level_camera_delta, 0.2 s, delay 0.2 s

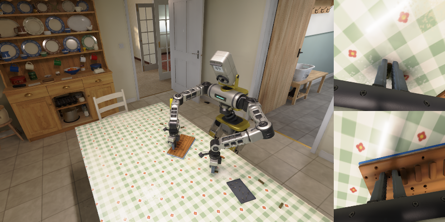R 14 905 1098, 0 100 0, 47 0 88, 13. L 262 924 872, 0 100 0, 27 0 96, 11. Base. Camera 936, -2 47 88, 100 5 0

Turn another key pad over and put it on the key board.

R500495501500501500513 L500495500501500499489 B500500500
